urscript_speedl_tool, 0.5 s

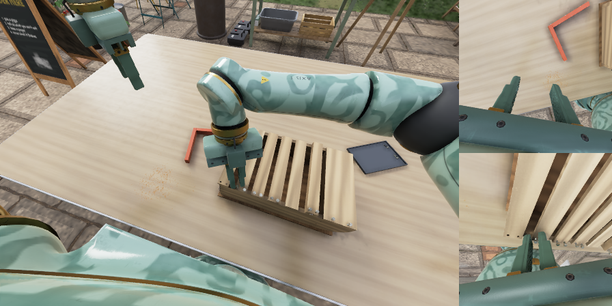R 18 364 157, 12 92 -38, 98 -4 20, 11. L -215 215 338, 0 100 -1, 67 -1 -74, 49. Base. Head 18 57. Camera 460, 0 84 55, 100 0 0

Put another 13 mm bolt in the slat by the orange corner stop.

speedl(in_tool([-0.011, 0.004, -0.031, 0.00, 0.00, 0.00]), a=5) # right
rq_move(229) # right
speedl(in_tool([0.000, 0.000, 0.000, 0.00, 0.00, 0.00]), a=5) # left
rq_move(142) # left
set_base([0.000, 0.000, 0.000])
set_head([0.00, 0.00])
